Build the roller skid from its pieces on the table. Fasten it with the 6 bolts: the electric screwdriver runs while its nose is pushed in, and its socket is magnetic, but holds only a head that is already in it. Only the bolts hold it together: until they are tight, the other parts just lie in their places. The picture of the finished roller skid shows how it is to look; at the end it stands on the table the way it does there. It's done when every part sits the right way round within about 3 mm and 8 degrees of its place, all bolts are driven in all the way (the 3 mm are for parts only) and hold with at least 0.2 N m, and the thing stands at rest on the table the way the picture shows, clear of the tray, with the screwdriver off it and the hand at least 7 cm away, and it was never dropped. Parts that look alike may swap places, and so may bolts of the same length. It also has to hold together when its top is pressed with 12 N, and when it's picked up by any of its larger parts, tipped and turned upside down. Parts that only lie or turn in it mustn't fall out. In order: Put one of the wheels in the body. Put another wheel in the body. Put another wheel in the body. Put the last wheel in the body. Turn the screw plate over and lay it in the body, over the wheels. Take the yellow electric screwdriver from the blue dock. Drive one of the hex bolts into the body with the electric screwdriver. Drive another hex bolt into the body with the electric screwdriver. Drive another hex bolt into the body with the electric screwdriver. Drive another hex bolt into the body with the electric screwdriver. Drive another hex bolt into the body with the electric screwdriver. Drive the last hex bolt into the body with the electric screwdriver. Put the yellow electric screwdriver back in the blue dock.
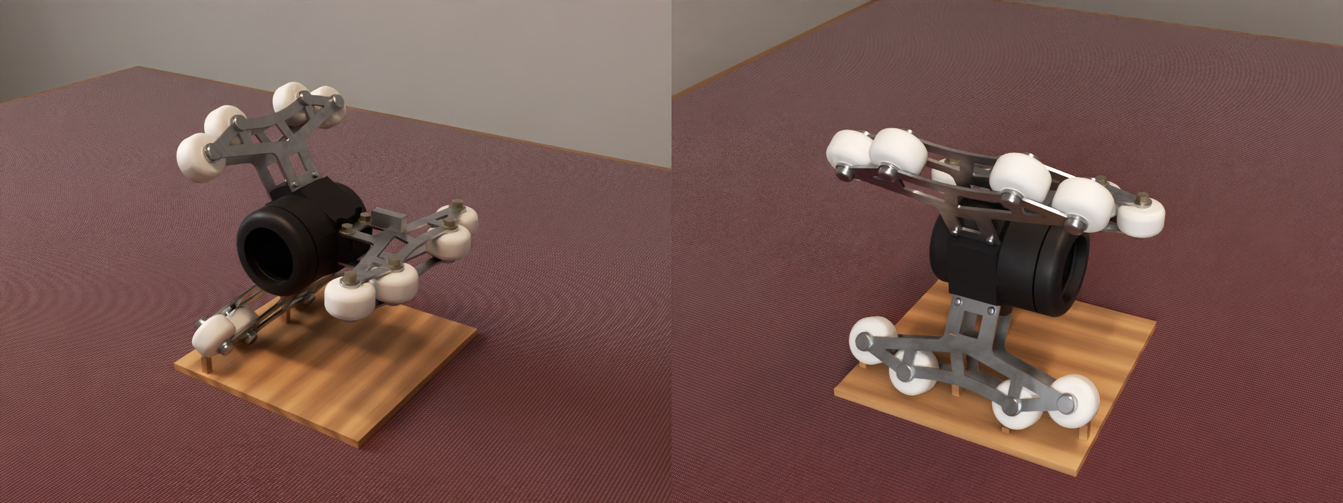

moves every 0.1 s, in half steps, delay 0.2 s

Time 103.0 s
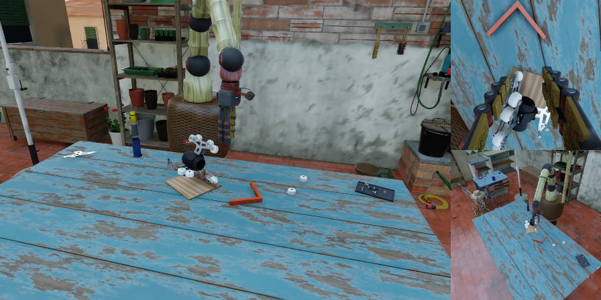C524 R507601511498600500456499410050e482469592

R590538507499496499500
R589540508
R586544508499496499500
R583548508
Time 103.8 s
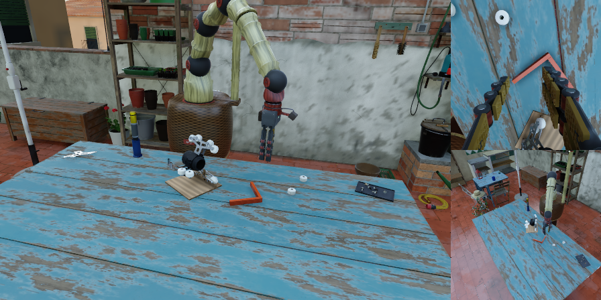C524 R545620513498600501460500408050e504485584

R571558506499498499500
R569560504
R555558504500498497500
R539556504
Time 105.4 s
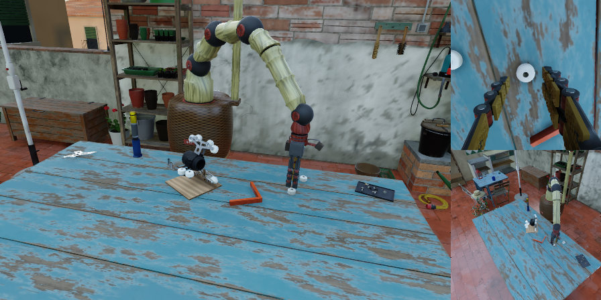C524 R570648514498600500464499407050e520507578

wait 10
R497502503
R497510503
R500518503
R501522501
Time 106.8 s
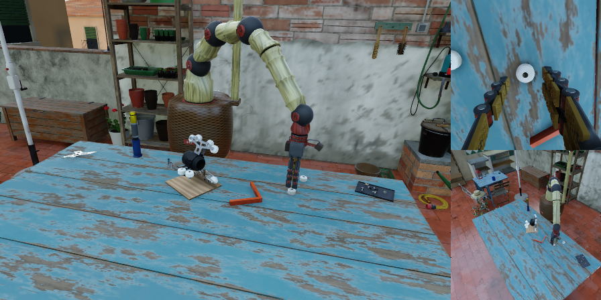C524 R570649514498600500464499407050e521508577

R500520503500500500500
R497516503
R497512503
R497512503
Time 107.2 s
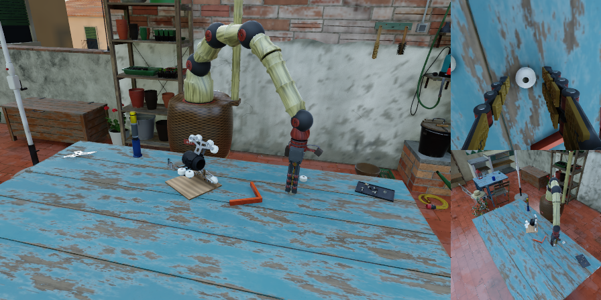C524 R570654514498600500464500407050e522512576

R500514503
R500514503
R498510504
R498502504
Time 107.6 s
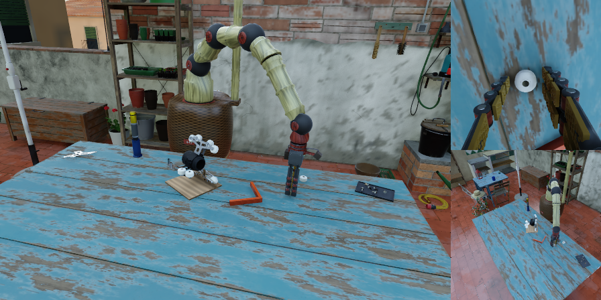C524 R570658514498600500464500407050e522515575

R498498504
hold
R499496501500500500478
hold
hold
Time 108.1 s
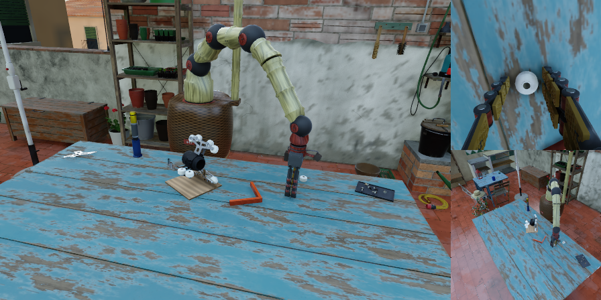C524 R570659515498600500464499407050e523515575

hold
hold
hold
hold
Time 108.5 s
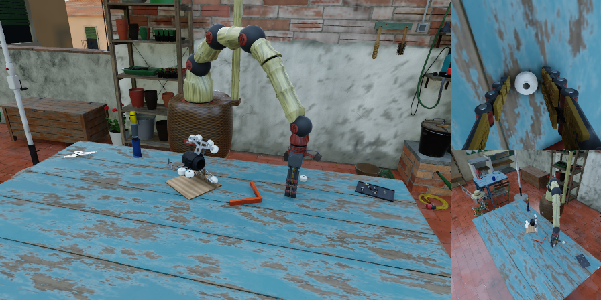C524 R570659514498600500464500407040e523515575

hold
hold
hold
hold
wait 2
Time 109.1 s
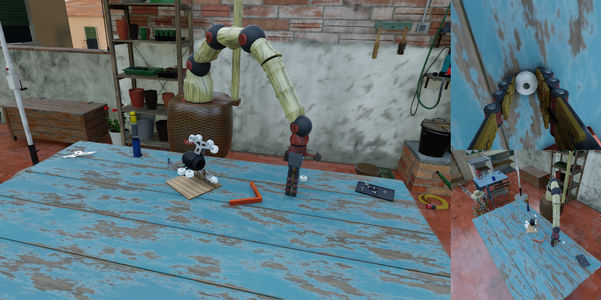C524 R570659514498600500464500407032e523515575

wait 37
R499494501
R500484503
R498470504
R490452504500504500500
R480438505501506501500
R463422504500508500500
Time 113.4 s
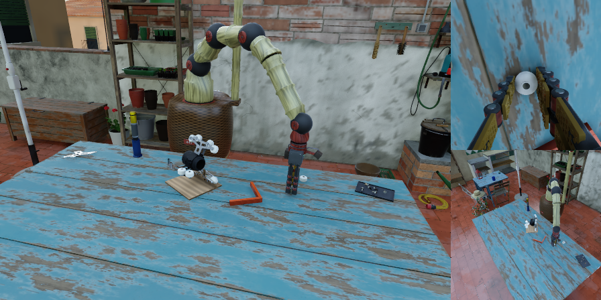C524 R569654515498600500463499407032e521511577

R447414505500510500500
R435416506501510501500
R429422506501512501500
R425426504501512501500
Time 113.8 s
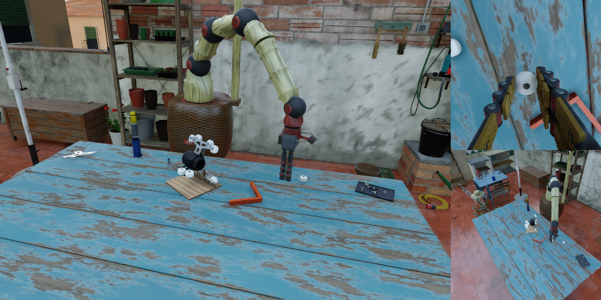C524 R559637515499600500456499410032e513496581

R421428505501512501500
R418432508501514501500
R416436509501514501500
R412438508501514501500
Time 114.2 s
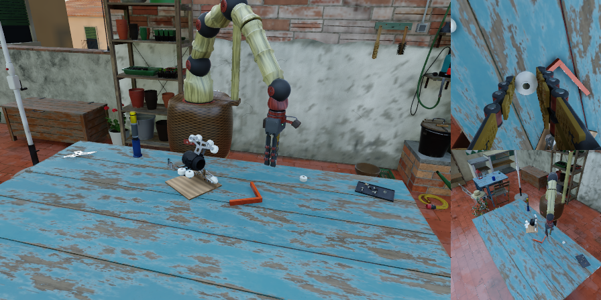C524 R542622516499600500448499415032e501482586

R411440506501514501500
R409442508501516501500
R408444509501516501500
R406448510501516501500
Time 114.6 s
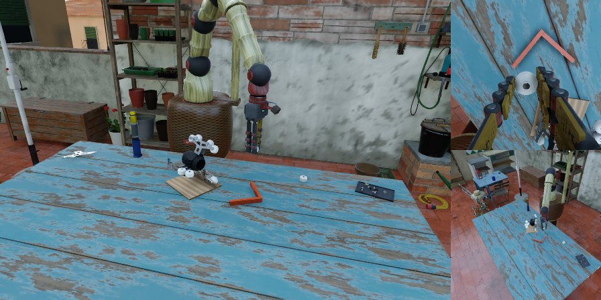C524 R523610517499600500439500421032e489472592

R403452510500518503500
R401456510500518503500
R399460511501516501500
R401466510501518501500
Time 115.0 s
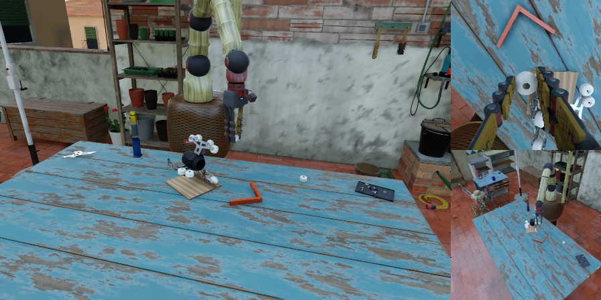C524 R502600519499600500429500430032e477464599

R402472509500518503500
R399478509500518503500
R396482508501518501500
R396494508501516501500
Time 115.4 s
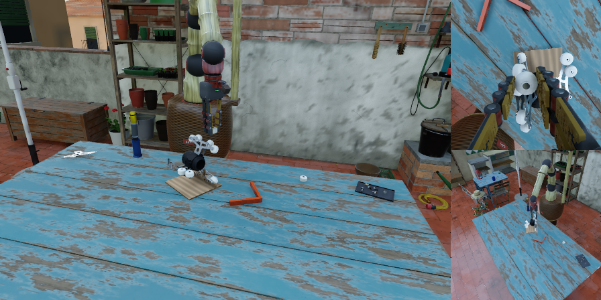C524 R481594521499600501420500440032e468460605

R398506507500516503500
R401522510500516503500
R408538512500514503500
R419560512500512503500
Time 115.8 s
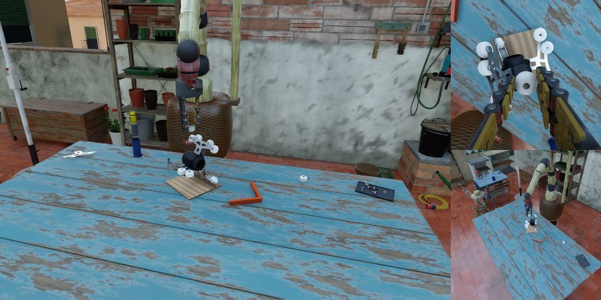C524 R459596522500600501413500450032e460460605

R433578507499512501500
R450588505499510501500
R466586504499506501500
R481572503499504501500
